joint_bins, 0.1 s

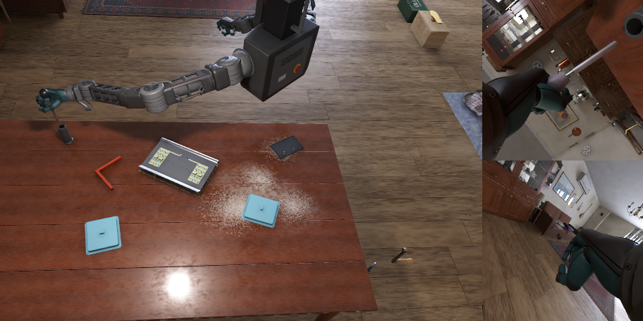R joints 81 58 -111 107 1 -47 100, 621 -261 113, 43 -1 -90, 90 0 43, 2, tips 17 34 106, 18 60 108, 7 43 74, -10 40 66. L joints 69 76 -87 58 -6 -45 19, 523 896 273, -16 98 -6, -99 -16 6, 0, tips 36 -63 103, 20 -35 70, 5 -33 70, -9 -31 64. Torso joints 414. Base. Camera -778 1102 1419, 38 -46 -80, -70 -71 8

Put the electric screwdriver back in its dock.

128 128 128 128 128 128 128 7 128 128 128 128 128 128 128 128 128 128 128 128 125 126 128 125 126 129 132 0 128 128 128 128 128 128 128 128 128 128 128 128 128 128 128 128
